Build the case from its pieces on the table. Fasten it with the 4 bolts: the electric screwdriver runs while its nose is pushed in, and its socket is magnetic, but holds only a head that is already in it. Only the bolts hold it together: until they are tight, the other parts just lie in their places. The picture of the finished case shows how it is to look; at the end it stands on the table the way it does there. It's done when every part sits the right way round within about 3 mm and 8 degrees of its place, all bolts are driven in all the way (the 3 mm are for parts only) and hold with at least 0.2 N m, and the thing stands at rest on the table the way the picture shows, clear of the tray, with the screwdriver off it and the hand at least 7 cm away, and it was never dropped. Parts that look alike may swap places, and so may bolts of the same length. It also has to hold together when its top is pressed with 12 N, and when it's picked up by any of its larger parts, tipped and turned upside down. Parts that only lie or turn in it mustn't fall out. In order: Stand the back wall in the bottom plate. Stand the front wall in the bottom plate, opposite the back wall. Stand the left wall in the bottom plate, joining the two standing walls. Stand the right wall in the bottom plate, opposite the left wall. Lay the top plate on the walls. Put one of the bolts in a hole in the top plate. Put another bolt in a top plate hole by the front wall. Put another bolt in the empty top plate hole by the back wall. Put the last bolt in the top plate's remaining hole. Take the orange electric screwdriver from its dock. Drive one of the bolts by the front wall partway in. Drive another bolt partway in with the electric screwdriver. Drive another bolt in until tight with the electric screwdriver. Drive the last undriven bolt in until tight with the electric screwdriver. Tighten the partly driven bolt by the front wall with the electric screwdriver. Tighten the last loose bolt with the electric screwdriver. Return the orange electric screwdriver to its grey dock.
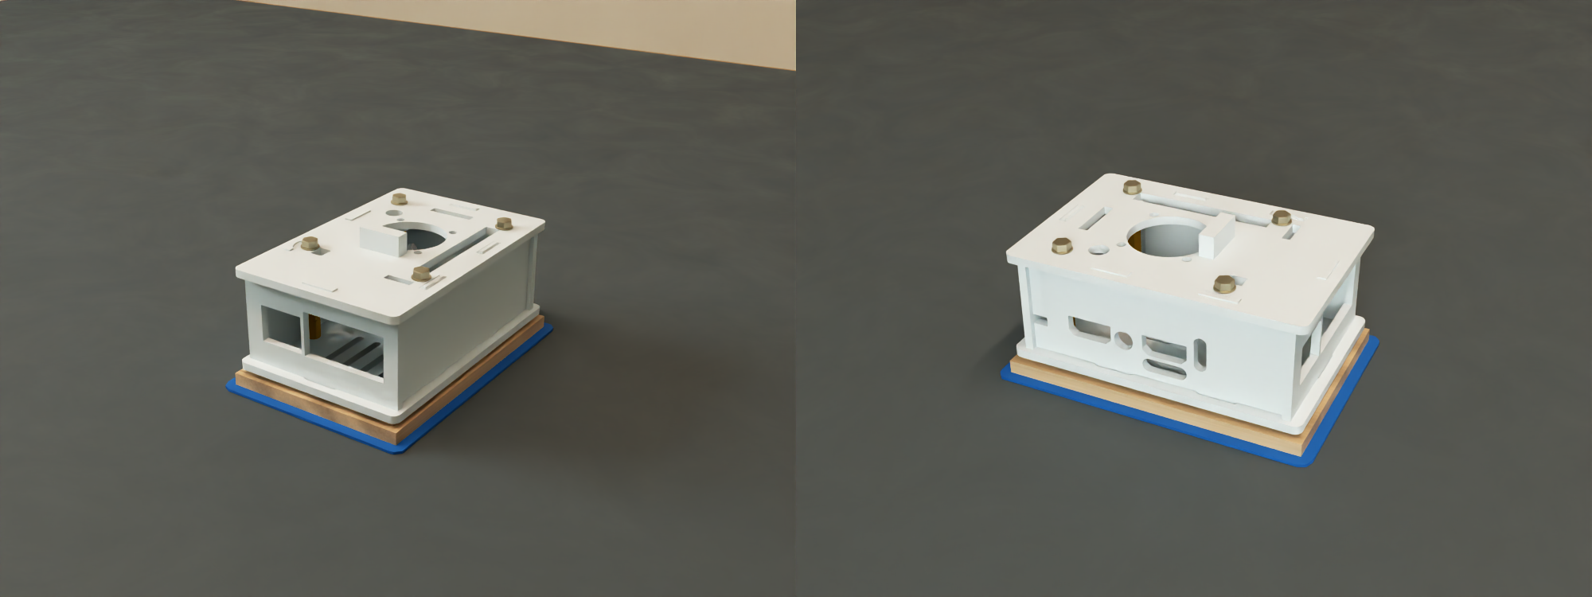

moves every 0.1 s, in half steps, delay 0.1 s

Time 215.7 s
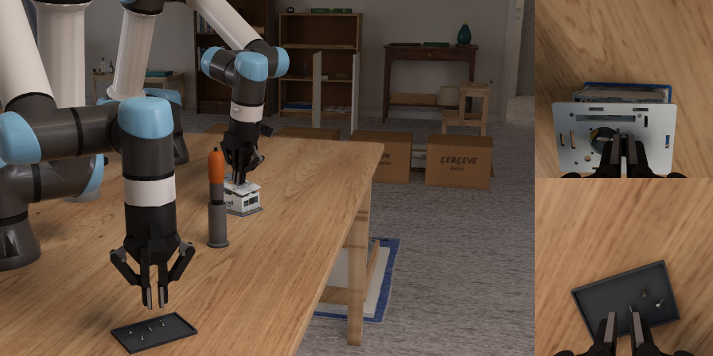C515 R455613490500600501404500474012 L481609649487598517576521438004

hold
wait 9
L500502498500500498500
L500504498
L498506500
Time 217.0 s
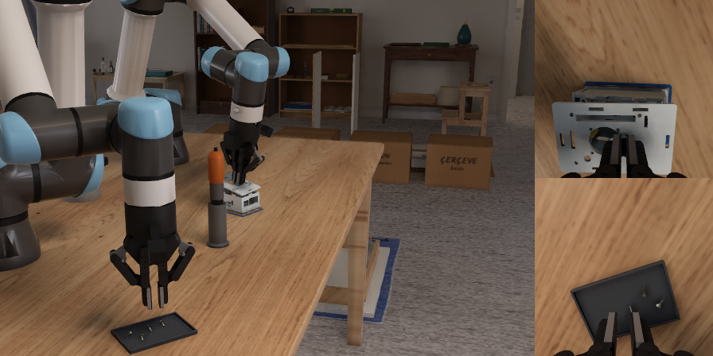C515 R455613490500600501404500474012 L481609648487598517576521438004

L498506500
L500506500
L498506502
L496504503
